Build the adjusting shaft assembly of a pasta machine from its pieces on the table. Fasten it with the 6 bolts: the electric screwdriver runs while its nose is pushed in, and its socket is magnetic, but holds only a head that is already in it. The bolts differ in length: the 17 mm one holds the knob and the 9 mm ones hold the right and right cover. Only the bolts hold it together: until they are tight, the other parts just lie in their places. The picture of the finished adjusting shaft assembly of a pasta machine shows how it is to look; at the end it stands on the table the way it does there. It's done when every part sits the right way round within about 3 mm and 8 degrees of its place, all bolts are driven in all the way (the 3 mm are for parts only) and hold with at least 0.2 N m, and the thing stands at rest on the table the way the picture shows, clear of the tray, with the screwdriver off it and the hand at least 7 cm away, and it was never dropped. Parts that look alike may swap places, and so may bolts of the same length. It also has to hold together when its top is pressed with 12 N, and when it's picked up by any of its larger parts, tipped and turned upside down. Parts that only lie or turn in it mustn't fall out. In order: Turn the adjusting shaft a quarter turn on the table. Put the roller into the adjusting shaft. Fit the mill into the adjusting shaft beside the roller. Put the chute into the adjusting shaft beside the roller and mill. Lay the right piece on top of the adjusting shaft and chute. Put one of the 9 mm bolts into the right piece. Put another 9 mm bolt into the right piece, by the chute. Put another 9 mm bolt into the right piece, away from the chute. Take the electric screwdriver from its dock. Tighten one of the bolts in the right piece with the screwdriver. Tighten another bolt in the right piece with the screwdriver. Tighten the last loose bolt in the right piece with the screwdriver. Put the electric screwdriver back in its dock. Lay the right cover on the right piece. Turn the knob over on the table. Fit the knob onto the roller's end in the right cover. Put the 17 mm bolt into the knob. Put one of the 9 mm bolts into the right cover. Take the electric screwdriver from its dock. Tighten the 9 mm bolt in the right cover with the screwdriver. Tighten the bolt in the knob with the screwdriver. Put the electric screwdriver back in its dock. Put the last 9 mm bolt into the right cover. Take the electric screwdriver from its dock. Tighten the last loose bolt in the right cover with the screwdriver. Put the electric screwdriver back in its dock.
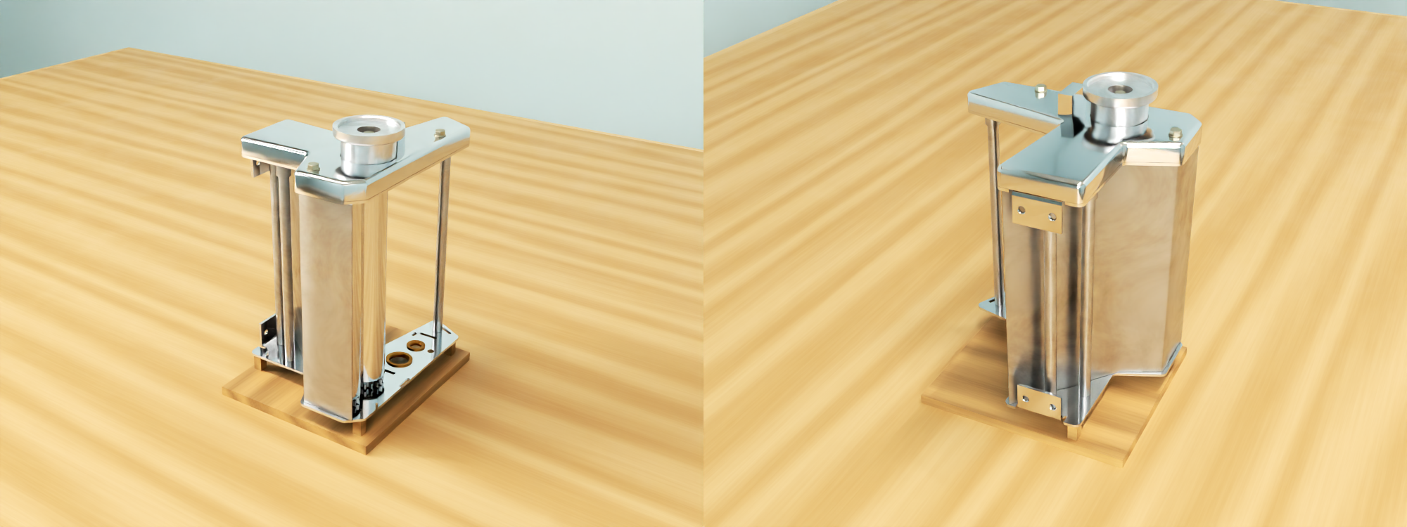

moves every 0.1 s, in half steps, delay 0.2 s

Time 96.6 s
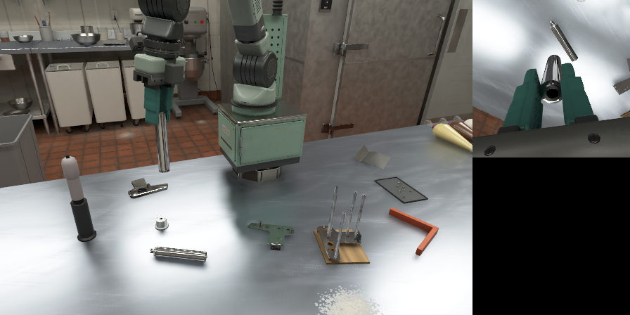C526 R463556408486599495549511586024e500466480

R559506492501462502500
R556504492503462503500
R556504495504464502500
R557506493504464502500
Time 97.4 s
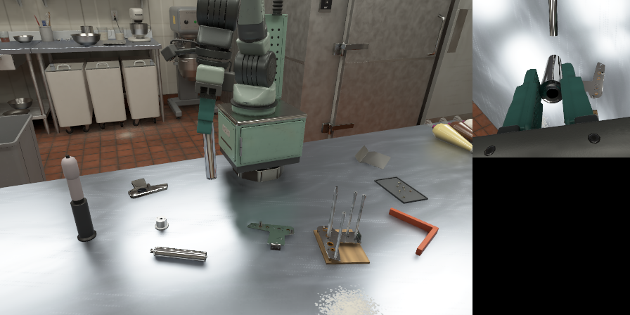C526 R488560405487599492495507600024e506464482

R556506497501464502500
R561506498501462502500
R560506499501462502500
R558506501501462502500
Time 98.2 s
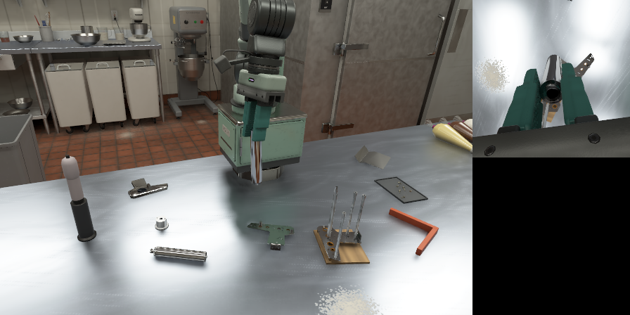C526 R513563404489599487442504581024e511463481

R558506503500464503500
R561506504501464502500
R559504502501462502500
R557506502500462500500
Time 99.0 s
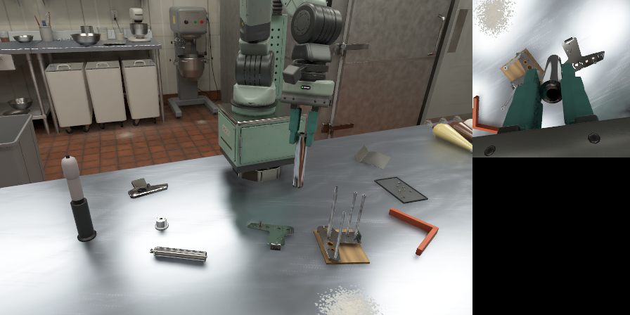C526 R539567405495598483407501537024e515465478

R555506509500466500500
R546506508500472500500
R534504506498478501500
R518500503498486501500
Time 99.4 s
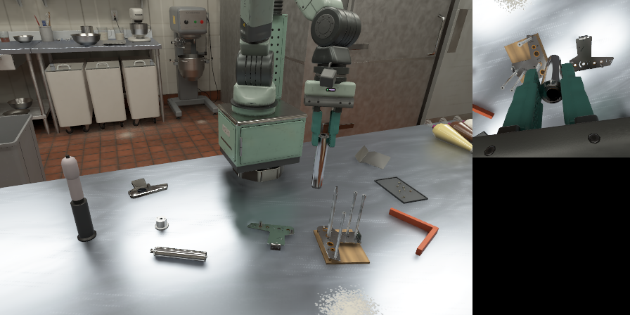C526 R551568407498598482401500511024e517465476

R510498502500494500500
hold
hold
hold
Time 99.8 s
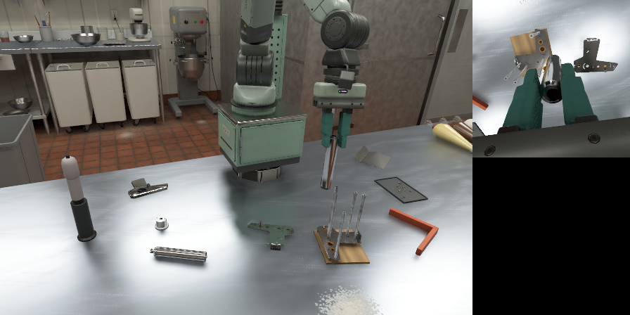C526 R556569408500598482400500500024e518466475

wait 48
R503498500
R510498505
R515498511
R521500519500498500500
R528502524
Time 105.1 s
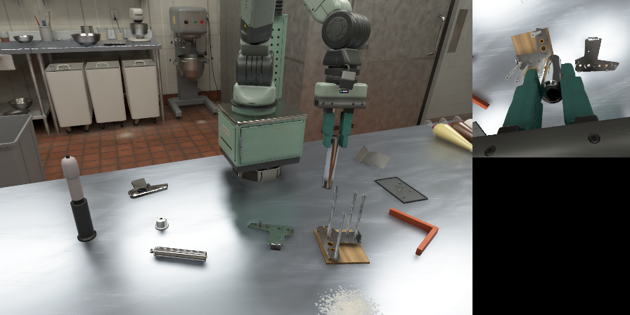C526 R557569408500598482400500500024e518466475

R533504527
R528506524
R520508520
R512508514
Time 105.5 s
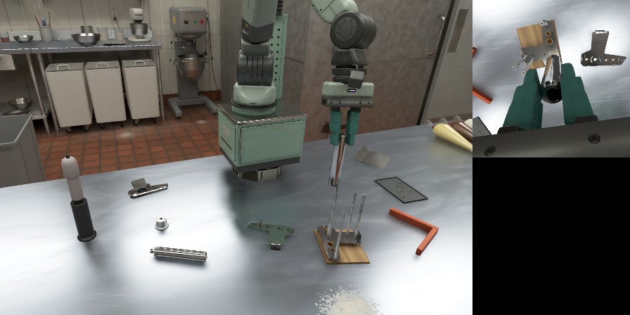C526 R563570413500598482400500499024e521465476

R505506506502498499500
R500504500
R499502498500500500500
hold
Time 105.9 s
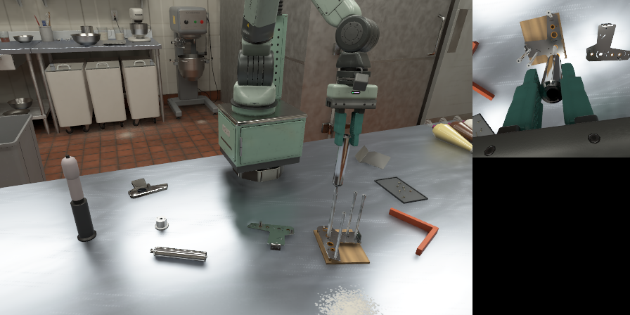C526 R565572416500598482400500499024e522465476

hold
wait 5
R500500500
R500506500
R500510500
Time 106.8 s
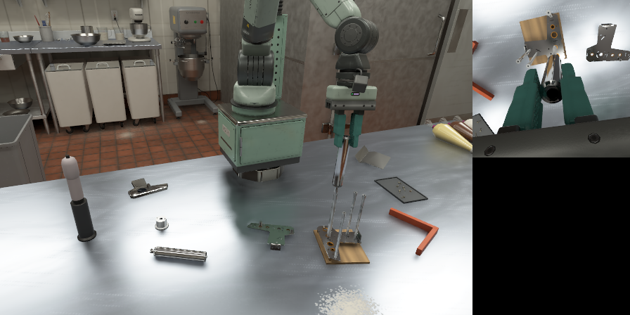C526 R565572415500598482400500499024e522466476

R500510500
R500508500
R500508500
R500510500
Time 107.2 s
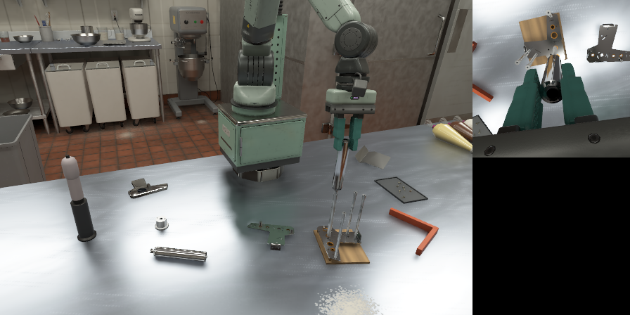C526 R565575415500598482400500499024e522466475

R501510502
R501510502
R501508502
R502508499
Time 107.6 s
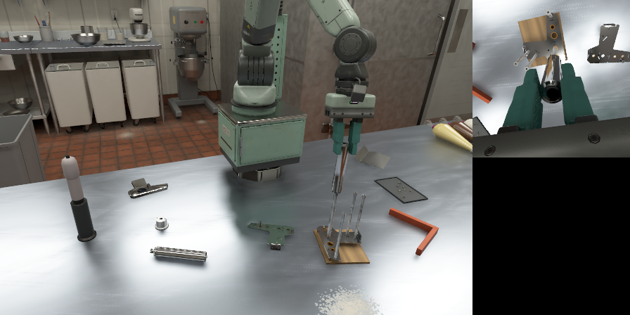C526 R565577415500598482400500499024e523467473

R502508499
R500510500
R500510500
R500510500
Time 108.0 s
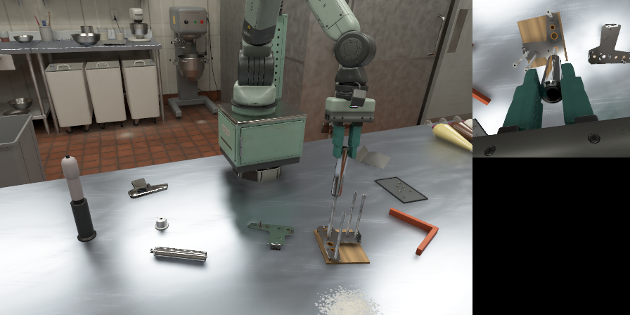C526 R566579415500598482400500499024e523468472

R501510502
R501508502
R500508500
R498510501
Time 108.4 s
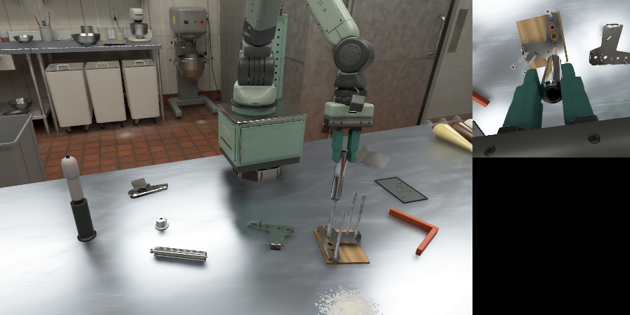C526 R566582415500598482400500499024e524469470

R500510500
R500510500
R500510500
R500508500
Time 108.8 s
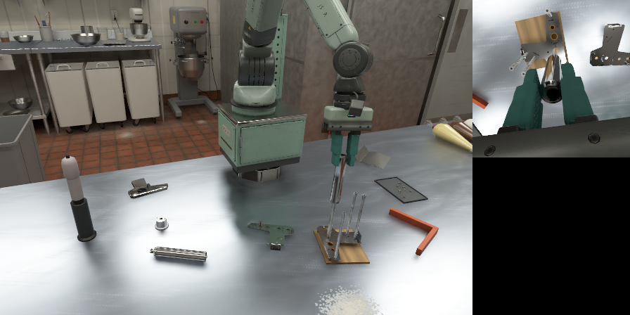C526 R566584415500598482400500499024e525470469

R501508502
R501508502
R503508500
R502510499
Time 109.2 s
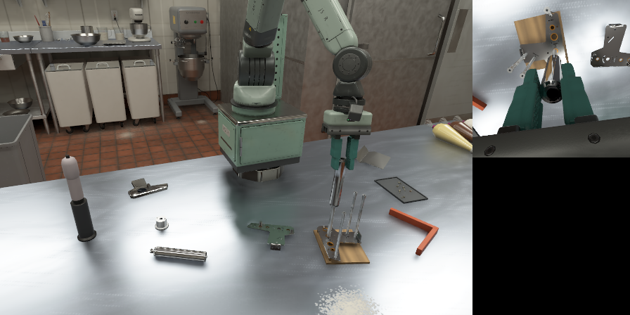C526 R566587415500598482400500499024e525470468

R500510500
R500510500
R500508500
R502508499
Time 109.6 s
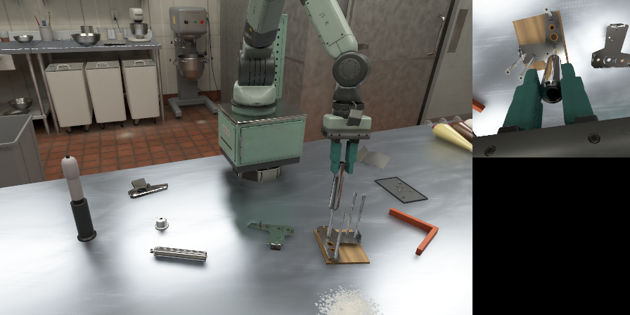C526 R566589415500598482400500499024e526472466

R502510499
R502510499
R500510500
R500510500
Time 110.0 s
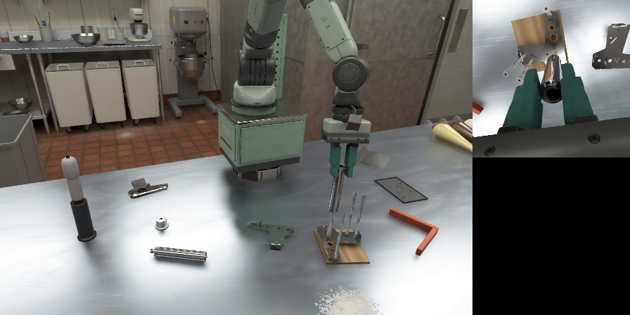C526 R566592415500598482400500499024e527473465

R503510500
R503508500
R500508500
R499510498
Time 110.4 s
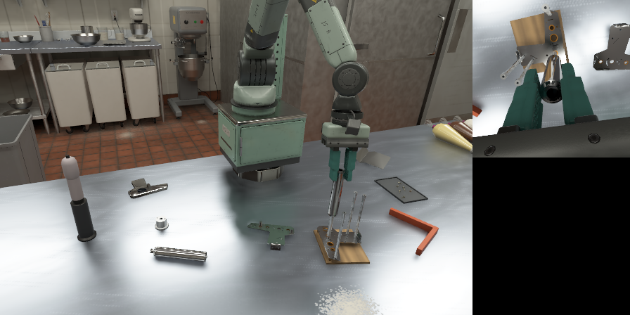C526 R566594415500598482400500499024e528474463

R500510497
R502510499
R500510500
R500510500
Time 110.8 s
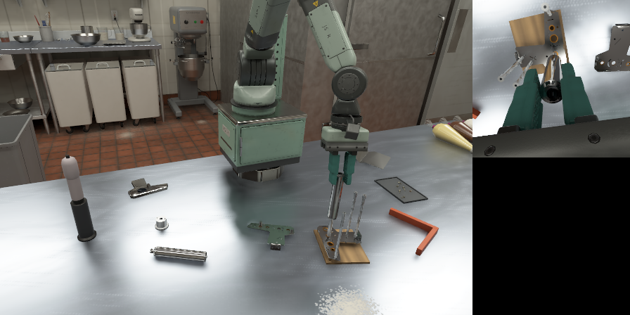C526 R566597415500598482400500499024e529475462

R500510500
R501508502
R501508502
R501510502
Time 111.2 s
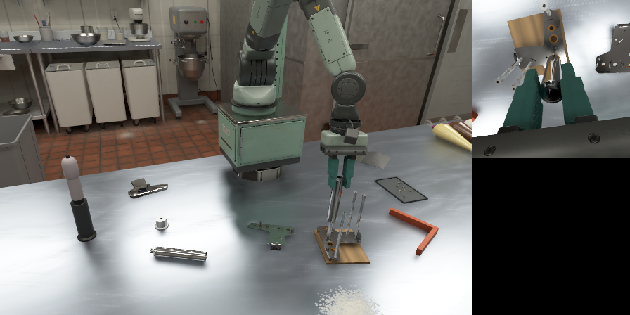C526 R566599415500598482400500499024e530476461

R500510500
R502510499
R502510499
R500508500
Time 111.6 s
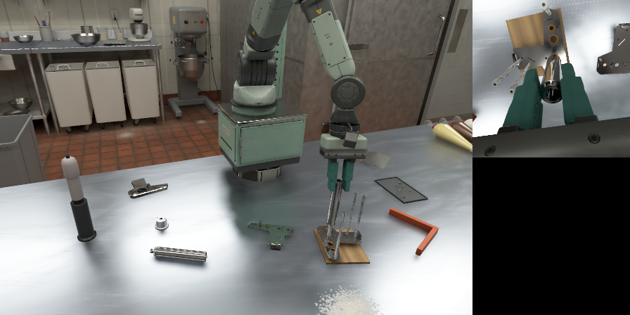C526 R566602416500598482400500499024e532477460

R500508500
R500510500
R500510500
R500498500
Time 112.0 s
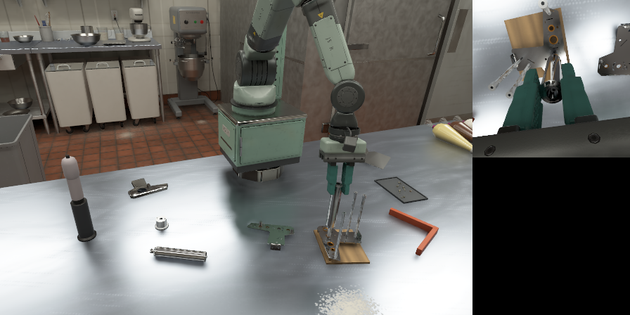C526 R566604416500598482400500499024e533478458

hold
hold
hold
hold
hold
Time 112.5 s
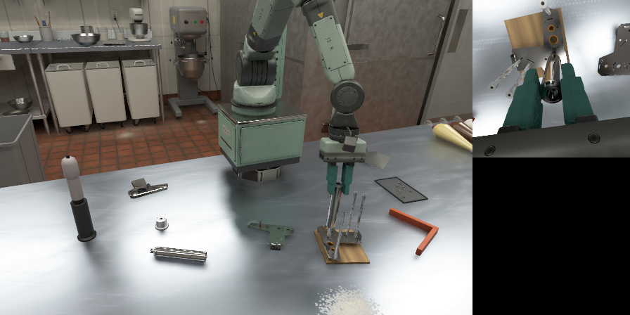C526 R566604416500598482400500499024e533478458

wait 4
R500500500
R502500499
R502502499
hold
R501502502
hold
R501500502
hold
R498500501
R498502501
hold
R499498498
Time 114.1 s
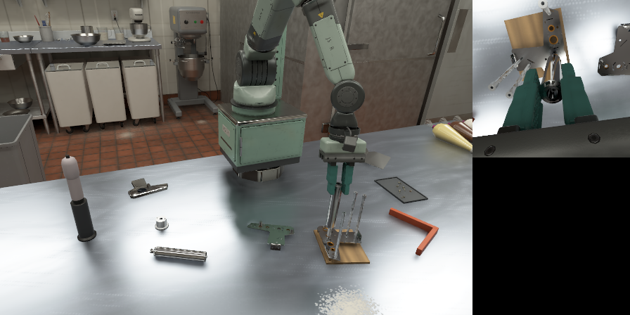C526 R566604416500598482400500499024e533478459

R500498497
R502500499
R502502499
hold
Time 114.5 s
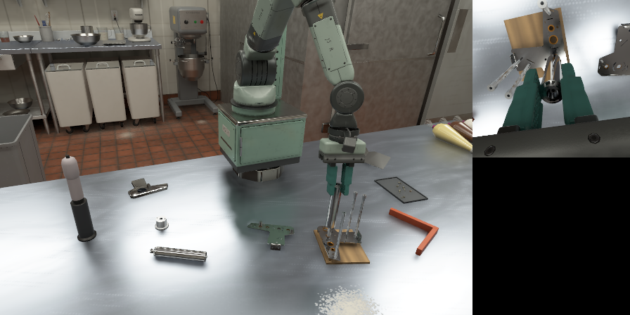C526 R566604415500598482400500499024e533478458

R502500499
R501500502
hold
hold
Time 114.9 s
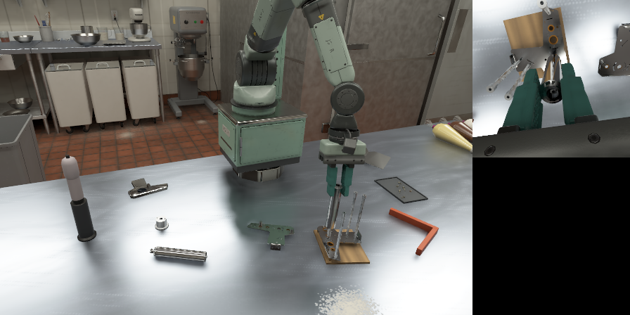C526 R566605415500598482400500499024e533479458

hold
hold
Re489502493
hold
R500498500
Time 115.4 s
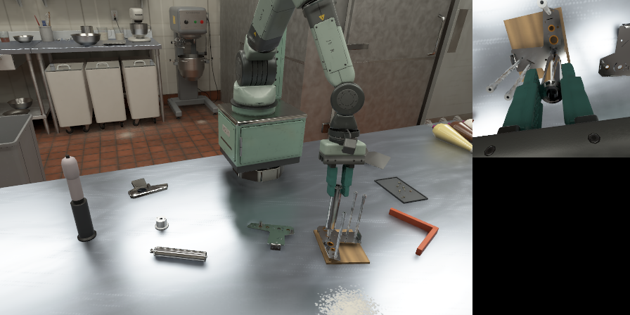C526 R566605416500598482400500499024e534479458

hold
R500500500
R500504500
R500508500
R500508500
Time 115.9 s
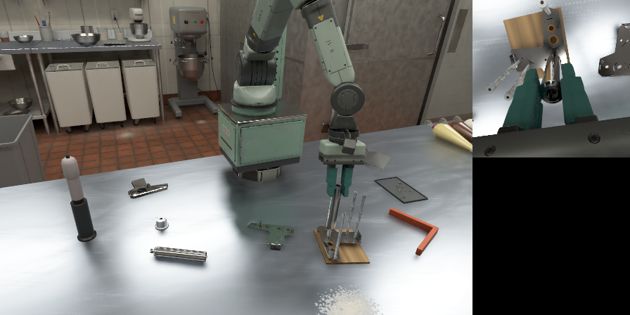C526 R566605416500598482400500499024e532479457

R502506499
R502506499
R502508499
R500498500
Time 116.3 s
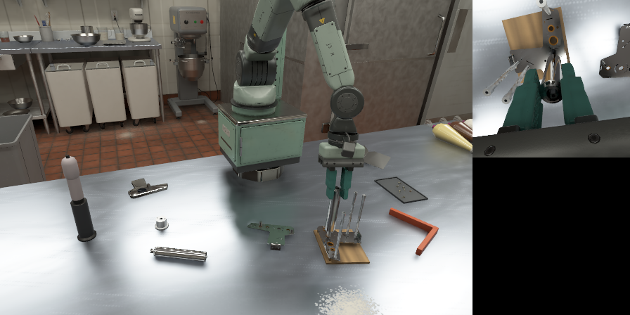C526 R566607415500598482400500499024e533480456

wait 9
R503498500
R502500499
hold
R503502500
hold
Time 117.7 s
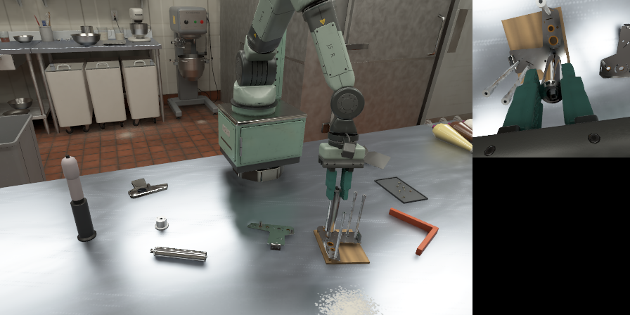C526 R566607415500598482400500499024e534480456

hold
R503500500
R501500502
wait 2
R500502500
hold
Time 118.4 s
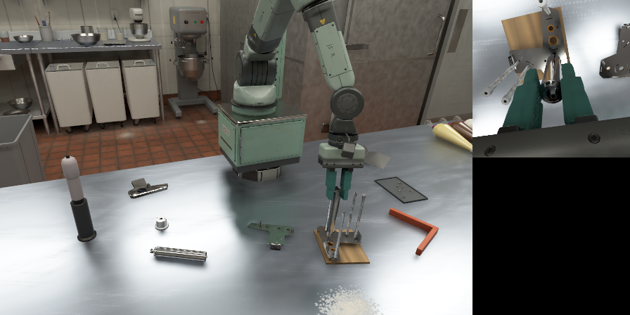C526 R566607416500598482400500499024e534480456

hold
R500500497
hold
R503502497
R503502500
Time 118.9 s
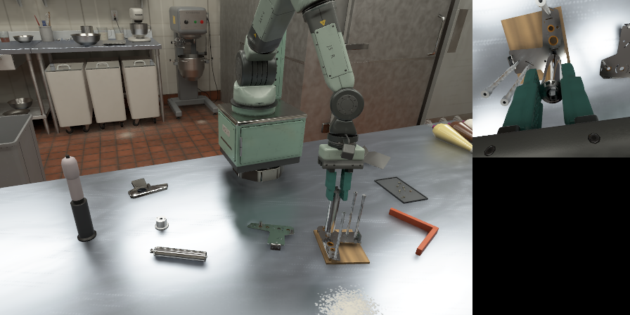C526 R566608415500598482400500499024e534481456

hold
R500500500
hold
hold
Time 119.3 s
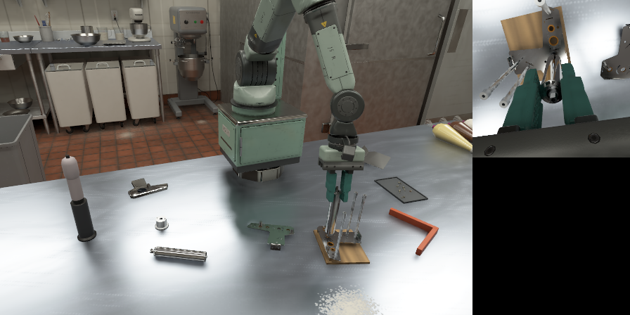C526 R566609415500598482400500499024e535481455

R501498502
hold
Re492502496
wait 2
R500498500
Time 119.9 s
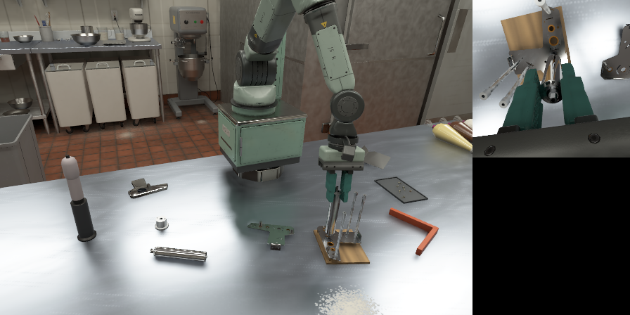C526 R566609415500598482400500499024e534481455

R500500500
R500502500
R500504500
R500506500
R501506502
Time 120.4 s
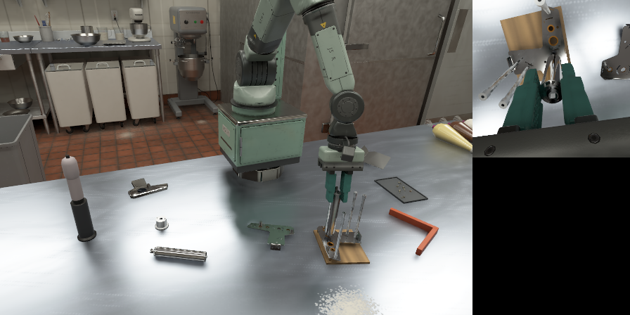C526 R566609415500598482400500499024e534482455

R501504502
R500504500
R500506500
R500498500
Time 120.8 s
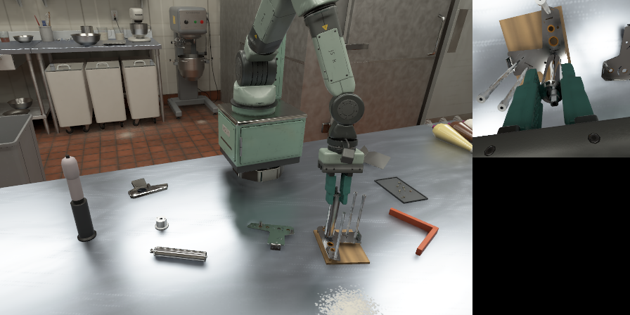C526 R566611415500598482400500499024e535482454

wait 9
R500500500
R502500499
R502502499
hold
R501502502
hold
hold
R500500503
hold
R498502501
